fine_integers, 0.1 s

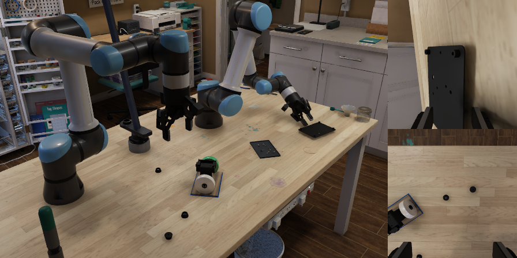R 512 -228 348, -1 0 -100, 0 -100 0, 85. L 465 715 42, 79 -20 -57, -56 14 -82, 44. Camera 1244 -912 855, -62 64 -45, 72 69 -2
51184,-22814,34781,31405,3,-108,8522,46539,71507,4183,-14633,18697,-9745,4440

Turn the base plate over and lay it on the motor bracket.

51182,-22824,34781,31404,-2,-111,8522,46717,71375,3982,-14629,18678,-9718,4440
